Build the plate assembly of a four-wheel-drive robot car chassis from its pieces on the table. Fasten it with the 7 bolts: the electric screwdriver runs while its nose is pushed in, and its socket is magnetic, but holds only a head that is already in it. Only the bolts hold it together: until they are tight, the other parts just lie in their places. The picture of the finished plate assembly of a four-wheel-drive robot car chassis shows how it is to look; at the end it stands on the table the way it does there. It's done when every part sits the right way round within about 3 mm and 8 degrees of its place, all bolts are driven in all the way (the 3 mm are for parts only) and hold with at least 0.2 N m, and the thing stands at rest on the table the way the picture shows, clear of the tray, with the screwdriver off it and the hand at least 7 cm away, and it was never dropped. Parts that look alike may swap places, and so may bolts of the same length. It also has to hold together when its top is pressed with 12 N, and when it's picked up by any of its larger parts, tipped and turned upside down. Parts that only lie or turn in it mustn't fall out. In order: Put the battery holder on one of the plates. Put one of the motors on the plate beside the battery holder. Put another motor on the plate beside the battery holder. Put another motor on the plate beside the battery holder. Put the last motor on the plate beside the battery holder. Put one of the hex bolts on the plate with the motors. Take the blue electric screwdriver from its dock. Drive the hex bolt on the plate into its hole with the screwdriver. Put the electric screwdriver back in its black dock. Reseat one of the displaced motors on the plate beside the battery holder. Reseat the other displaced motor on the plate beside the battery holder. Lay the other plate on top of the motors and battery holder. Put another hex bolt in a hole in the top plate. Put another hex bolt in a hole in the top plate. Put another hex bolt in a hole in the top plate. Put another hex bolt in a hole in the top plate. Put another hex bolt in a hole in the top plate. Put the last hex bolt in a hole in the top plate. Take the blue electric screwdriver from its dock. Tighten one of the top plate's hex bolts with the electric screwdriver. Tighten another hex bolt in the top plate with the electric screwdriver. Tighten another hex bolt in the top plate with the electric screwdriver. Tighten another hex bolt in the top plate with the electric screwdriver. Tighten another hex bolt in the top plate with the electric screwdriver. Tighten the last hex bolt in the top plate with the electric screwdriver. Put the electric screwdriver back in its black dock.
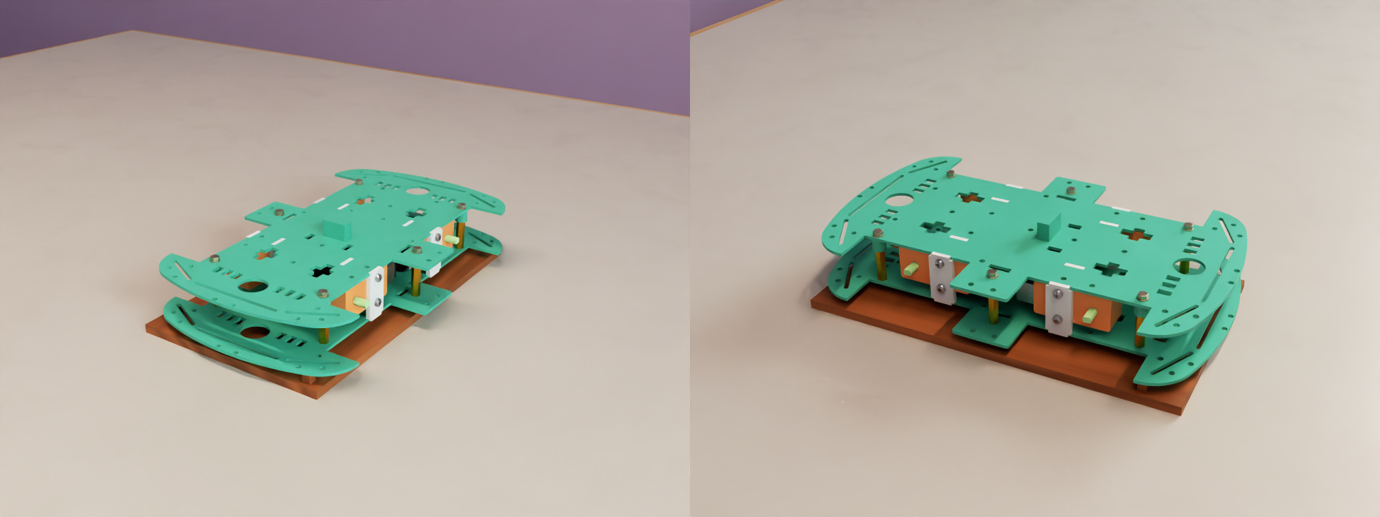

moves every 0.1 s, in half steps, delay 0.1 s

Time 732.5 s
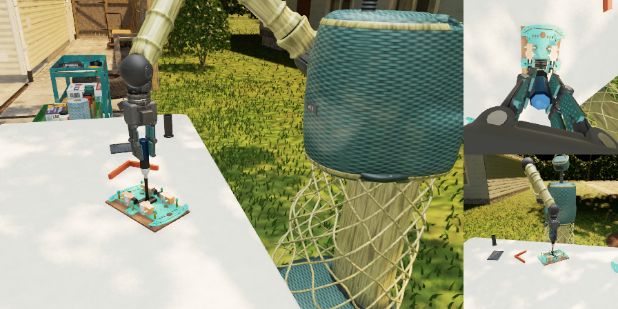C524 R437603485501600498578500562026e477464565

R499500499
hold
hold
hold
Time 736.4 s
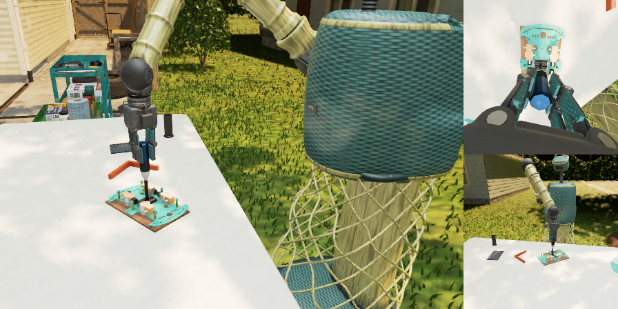C524 R436606485501600498577500563026e476465564

hold
hold
hold
hold
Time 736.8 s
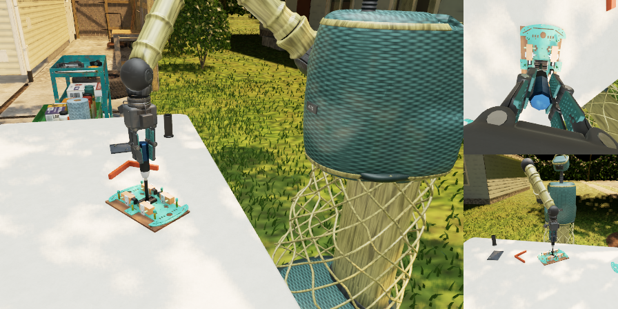C524 R436606485501600498578500562026e476465564

hold
hold
R506502503497500500500
R510496507494500503500
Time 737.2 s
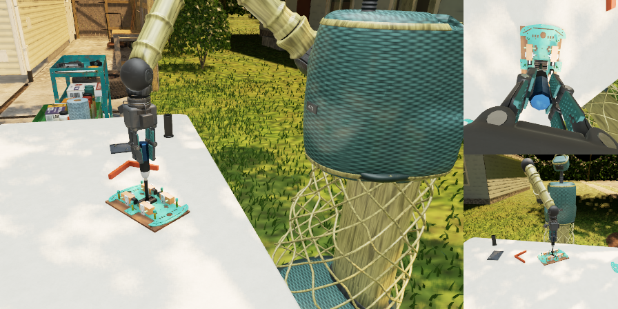C524 R436606485501600498578501562026e476465564

R518496519486500509500
R526502531478500515500
R530504538475500518500
R531508537477500519500
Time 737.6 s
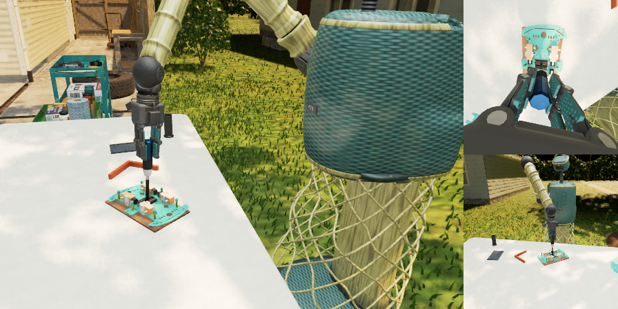C524 R440606490491598485577517561026e483456569

R527508530481500515500
R524508524486500512500
R516502518490500508500
hold
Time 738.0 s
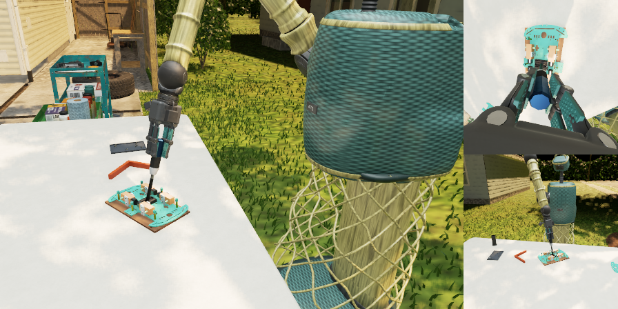C524 R446607496479593469574536557026e493448561

R503492503
R500486500501498499500
R494480495503498497500
R488476489506500497500
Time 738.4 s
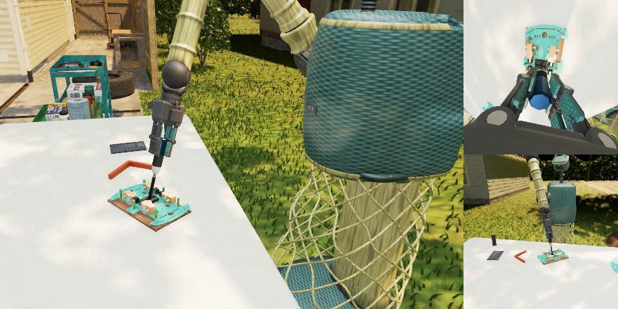C524 R446606497480594472574533558026e491449566

R487480488504500496500e481512539
R491484486503500497500
R492486488505500494500
R489484485508500494500e477522522
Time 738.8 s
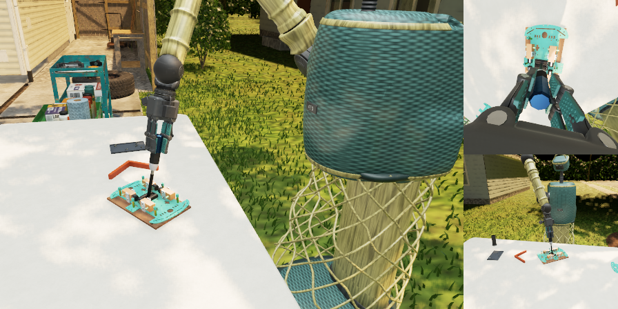C524 R444603495485596478576526560026e487452572

R489486485507500493500
R492490488504500496500
hold
R503492497
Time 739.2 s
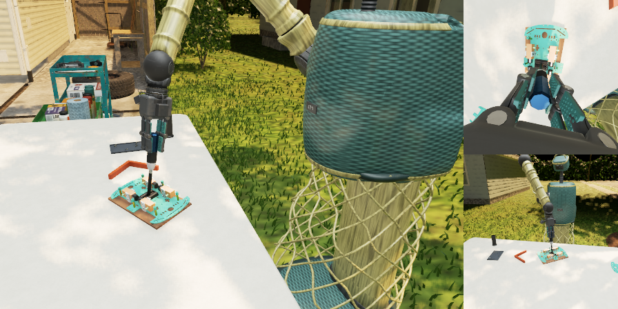C524 R442601492490598484577518562026e483456574

hold
R500494500500500500500
hold
R500496500
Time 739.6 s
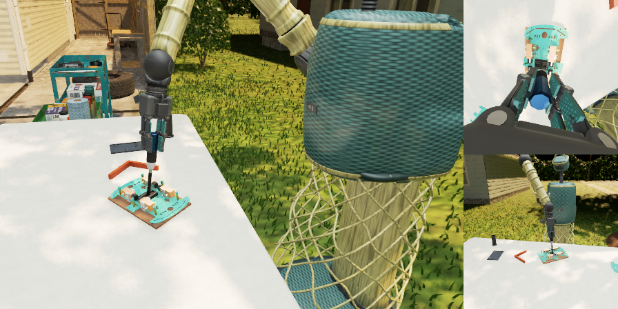C524 R442601492490598484577518562026e483456575

hold
hold
hold
hold
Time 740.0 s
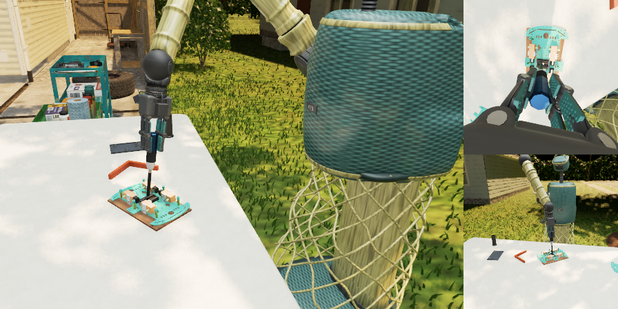C524 R442601492490598483577518561026e483455575

hold
hold
hold
hold
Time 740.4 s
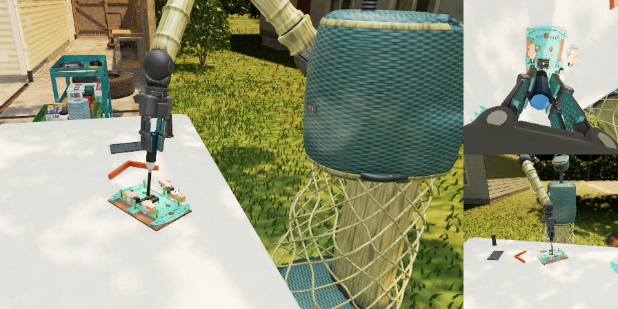C524 R442601492490598483577518561026e483455575

hold
hold
hold
hold
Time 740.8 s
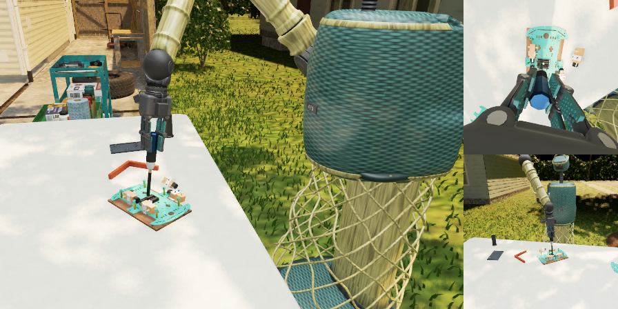C524 R442601492490598483577518561026e483456575

hold
hold
hold
hold
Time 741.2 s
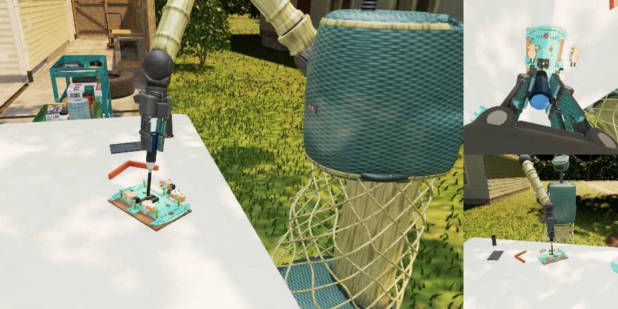C524 R442601492490598483577518561026e483456575

hold
hold
hold
hold
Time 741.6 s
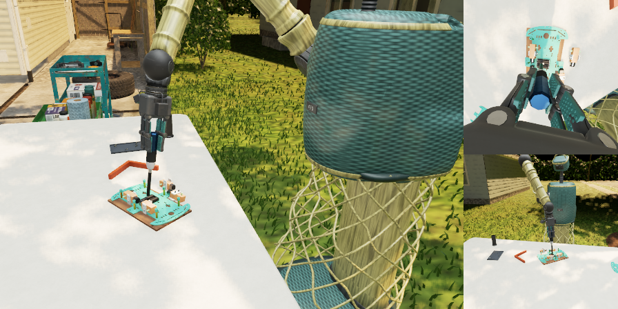C524 R442601492490598483577518561026e483456575

hold
hold
hold
hold
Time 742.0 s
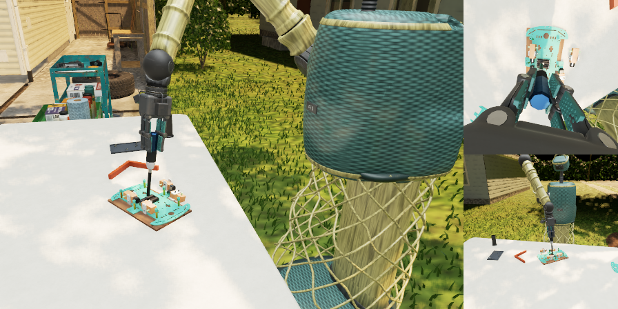C524 R442601492490598483577518561026e483456575

hold
hold
hold
hold
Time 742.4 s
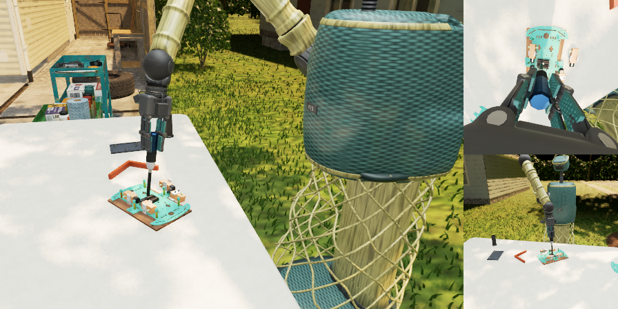C524 R442601492490598483577518561026e483456575

hold
hold
hold
hold
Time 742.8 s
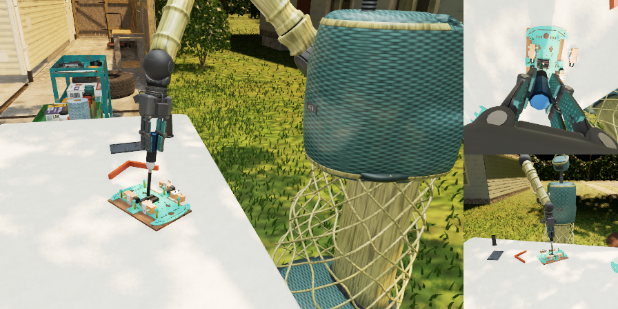C524 R442601492490598483577518561026e483456575

hold
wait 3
R501492499
R501486499
R501476501500502500500
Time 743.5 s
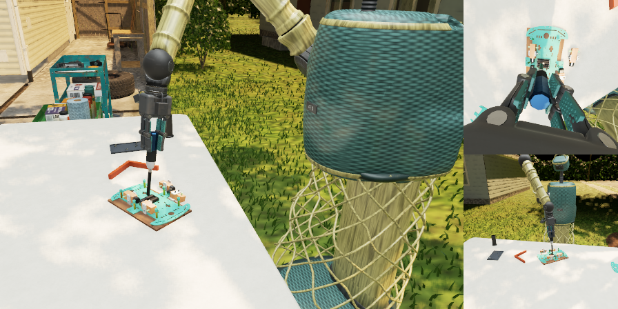C524 R442599492490598483577518561026e484455575

R499468504500506500500
R498460514500514497500
R497458524498520496500
R497458536497528494500
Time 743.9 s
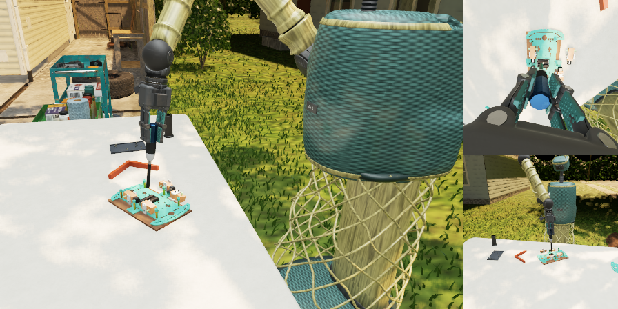C524 R441592495490598484583517554026e488451580

R498460544498532493500
R498458547500536494500
R499458548500536494500
R497458548498536493500
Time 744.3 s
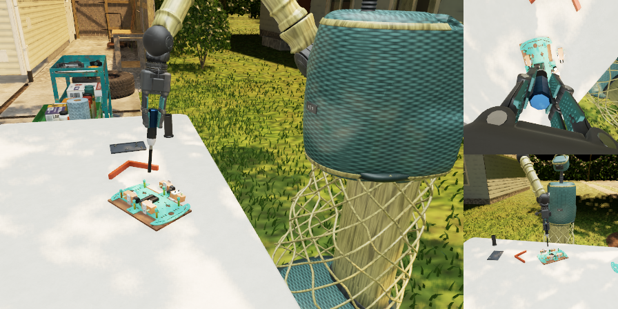C524 R441583505490598485594514531026e495445587

R492462550498538493500
R491470549498536493500
R492476544500536494500
R495478544500536494500
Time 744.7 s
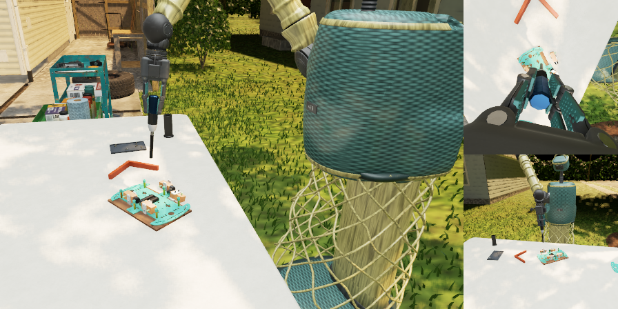C524 R439577515491599486600509504026e502441594

R496480545500536494500
R495482547500536494500
R495484547500536494500
R493482543500536494500
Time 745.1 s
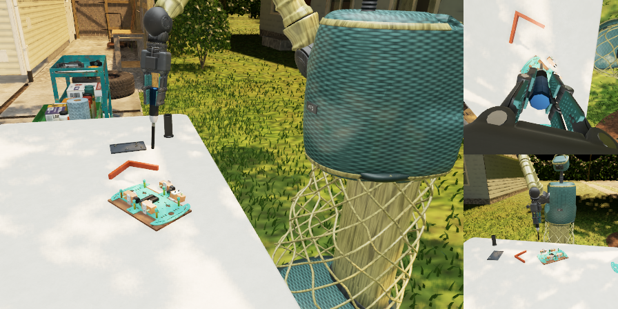C524 R438573525492599487597505477026e508437596

R493482543500536494500
R495482544498536496500
R496486545498536496500
R498486547501536496500
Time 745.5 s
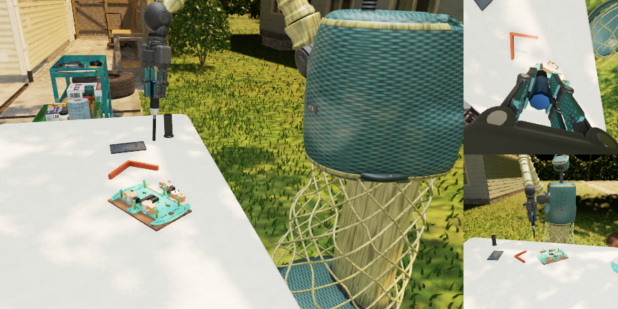C524 R437570535492599488587501451026e513435598

R498486547501536496500
R496486545500536494500
R495488547500536494500
R494490546500538494500
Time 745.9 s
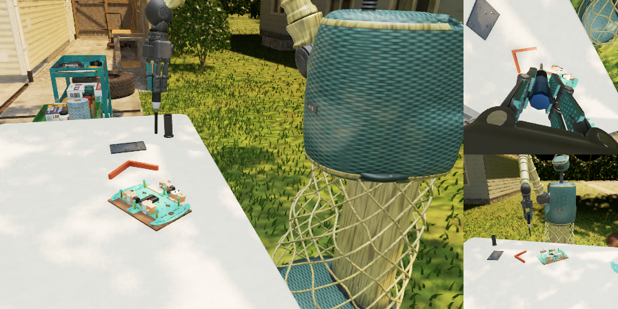C524 R436568545493599490571497430026e518432598

R495490541500536497500
R498490541500536497500
R498492547501538496500
R497496548501536496500
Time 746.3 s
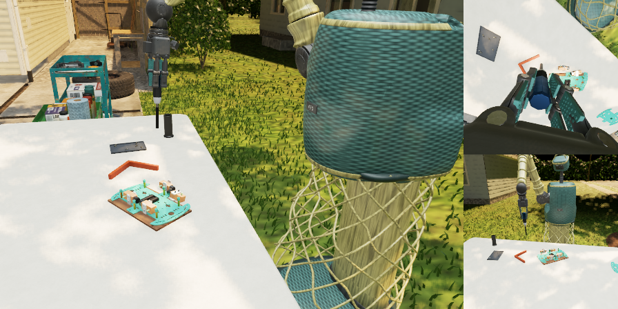C524 R435566555494599491548495413026e522430597

R496496545501534496500e510496498
R496496543500536497500
R495496544500538497500
R494498546501538496500
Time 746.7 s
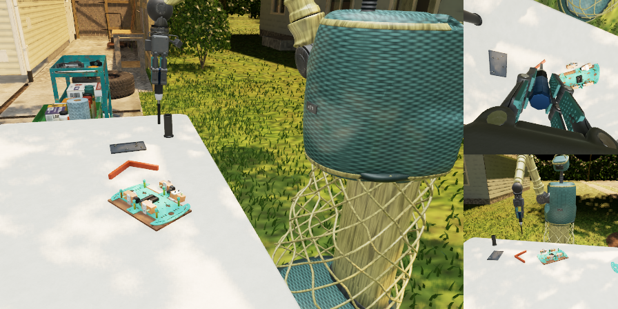C524 R434566565494600492523494403026e524429596

R492500547501536496500
R495500547500536497500
R498500547500536497500
R498498547500536497500
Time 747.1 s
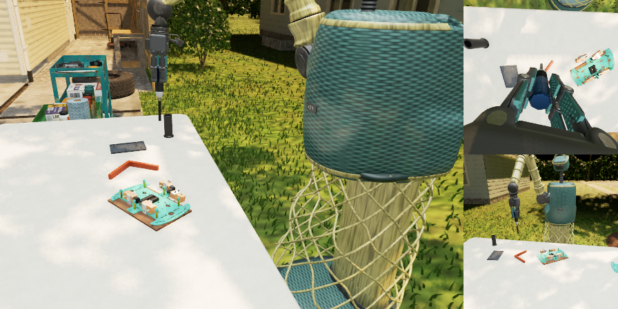C524 R433566575495600493495493400026e524428594

R495498544501536496500
R493500543501536496500
R493500543503536497500
R496502545501536499500
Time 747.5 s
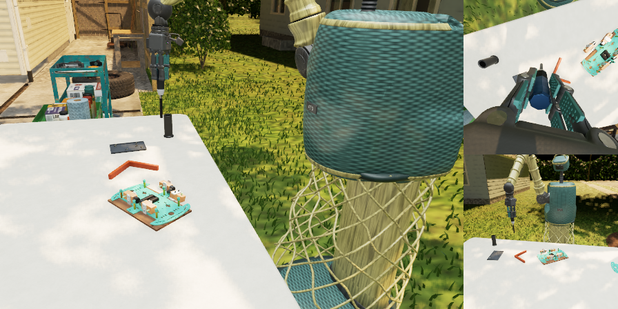C524 R431567585496600495469494405026e523428590

R498504547501538499500
R497504548501538499500
R497502548501538499500
R496500545500536497500
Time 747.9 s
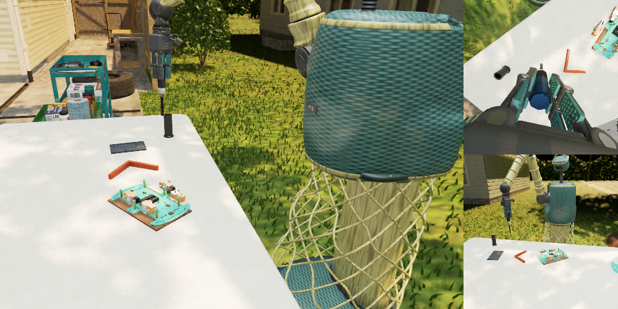C524 R431568595496600496443495418026e521429588

R496498545500536497500
R496500545503536497500
R495502547503536497500
R495502544501536499500
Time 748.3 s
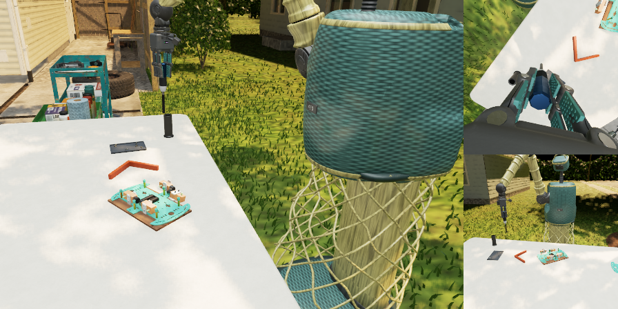C524 R430568606498600497423497436026e518430585

R496504545501536499500
R495504547501536499500
R494502546501536499500
R495502544503536500500
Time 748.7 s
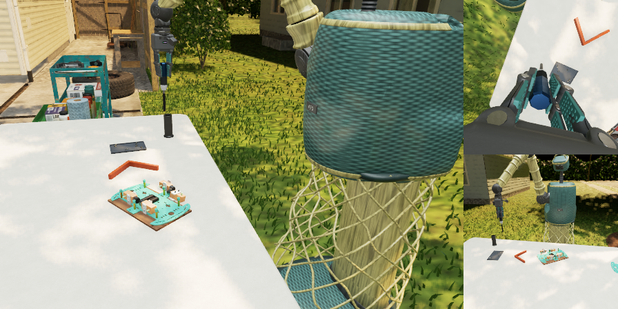C524 R428569616498600498409498459026e514433583

R498502541503536500500
R496500543501536499500
R496500545503538497500
R495502547501538499500
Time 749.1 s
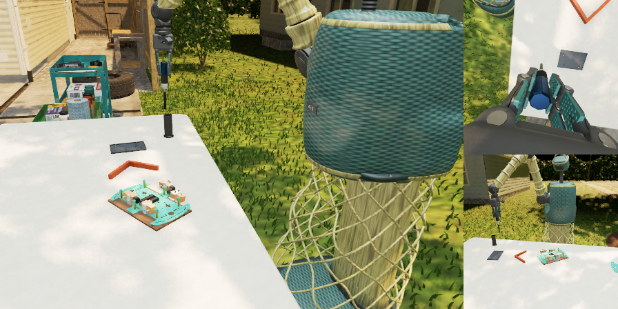C524 R428570625499600500401499486026e509435580

R496504545503536500500
R498504547503536500500
R498504544503536500500
R496506543503536500500
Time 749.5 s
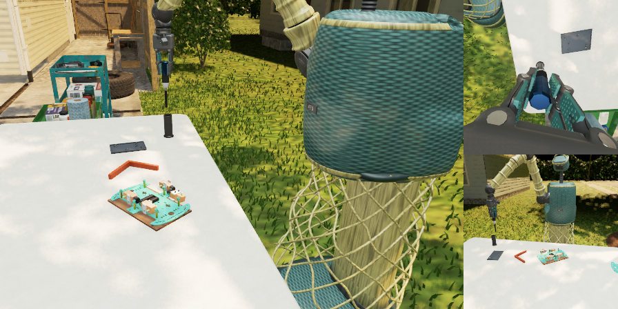C524 R427571636500600501401500513026e503439579

R495508541503534500500
R497514533501526499500
R498518523501520499500
R499520513
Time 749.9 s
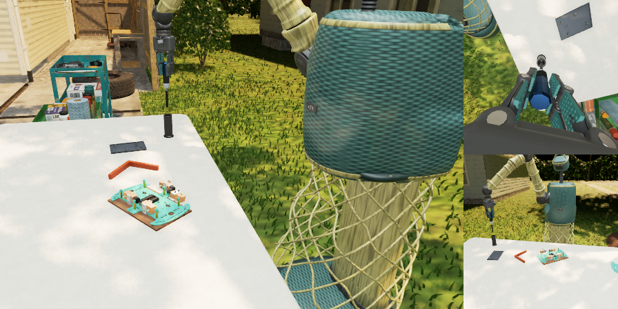C524 R426575643501600502406501534026e497443579

R499516504501504501500
R501508501
hold
hold
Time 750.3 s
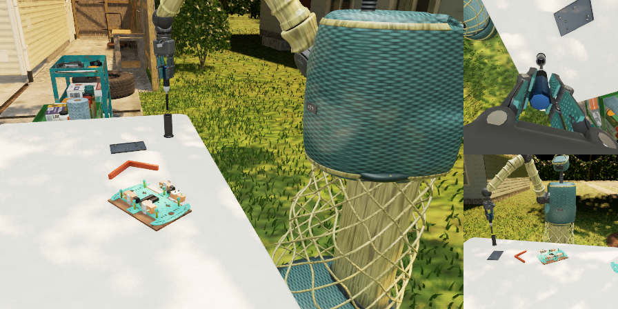C524 R426577644501600503406500535026e496444580

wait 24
R500498497
R501504496
R501510493
R501524493
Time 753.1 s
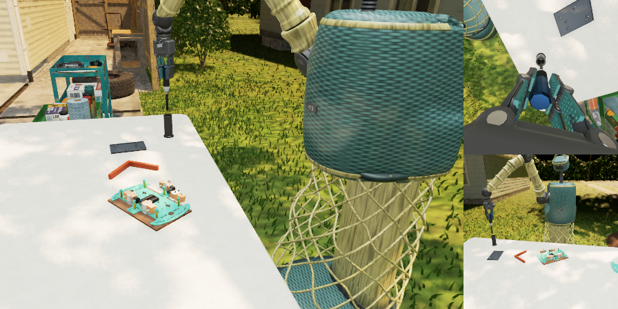C524 R426578643501600503406500535026e495445580

R501536493
R501550496
R499558499
R497564500
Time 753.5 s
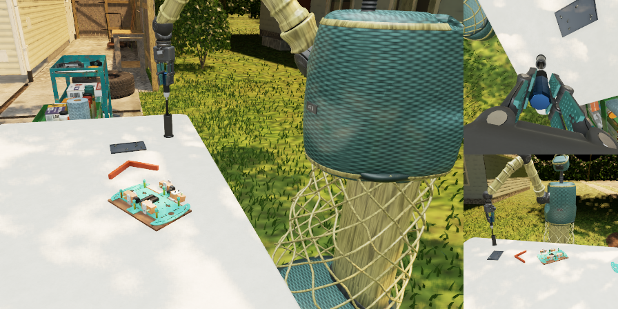C524 R426586642501600503406500535026e492448581

R497566500
R500562500
R501552499
R504536496
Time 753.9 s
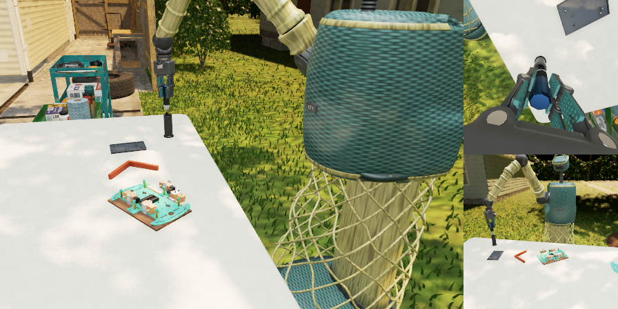C524 R425600643501600503406500535026e485454585

R506522497
R504512498
R501508499
hold
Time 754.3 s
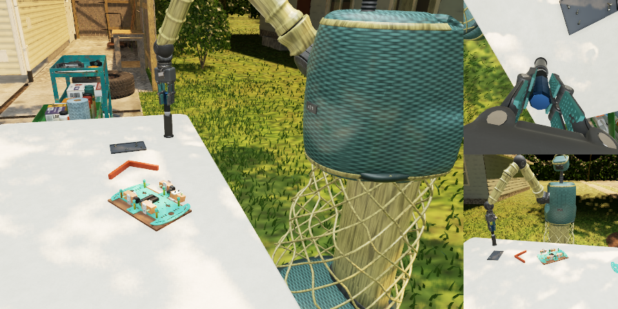C524 R426607642501600503406500535026e482458588

hold
R500498500
hold
hold
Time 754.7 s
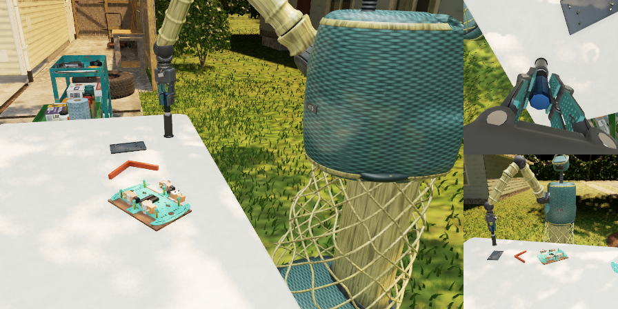C524 R426607642501600502406500535026e482458588

R500500500500500500528
hold
hold
hold
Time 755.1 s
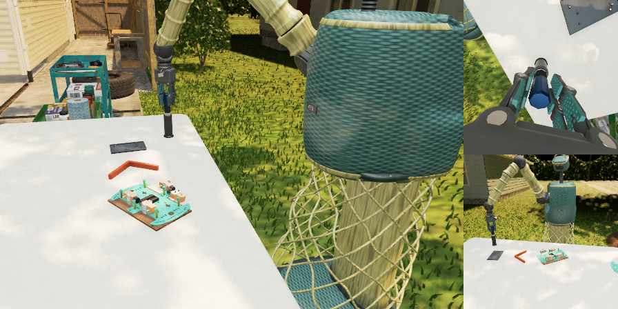C524 R425608643501600502406500535055e482458588

R501498499
hold
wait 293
R501494499
R501488499
